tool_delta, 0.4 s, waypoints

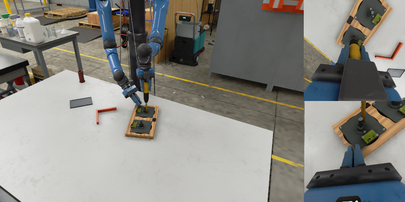R -81 750 1104, 60 66 -46, -60 -1 -80, 7. L -30 591 1016, 4 99 -15, -97 0 -25, 31. Base. Camera 791, 0 55 83, 100 -1 0

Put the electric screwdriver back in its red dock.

R495499503500499500501 L502499500500499500469 B500500500
